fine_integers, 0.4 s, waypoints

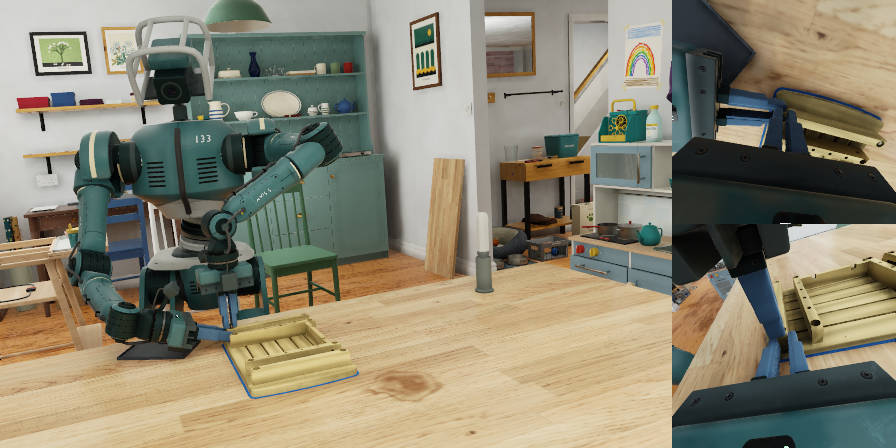R 468 96 29, -21 92 -32, 97 23 0, 13. L 459 107 54, 0 0 -100, -30 95 0, 6. Base. Camera 1702 215 447, -98 11 -16, 12 99 -8
46791,9626,2903,-12442,-15697,-8966,1272,45947,10680,5425,-4794,31000,53,596,0,0,0

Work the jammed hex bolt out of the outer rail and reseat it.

46624,9534,2044,-12581,-15866,-8830,0,45955,10665,5803,-4763,31043,35,3,3,-1,-2
